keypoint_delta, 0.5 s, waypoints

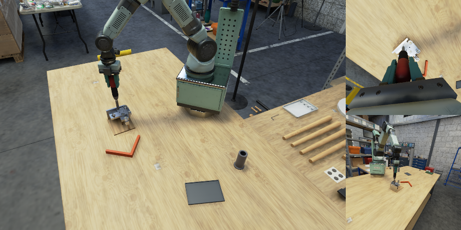R -290 610 922, 0 100 0, 100 0 -7, 32. Camera 841, 1 66 75, 100 -1 0

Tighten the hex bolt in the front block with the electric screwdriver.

R501506500531500498468500502
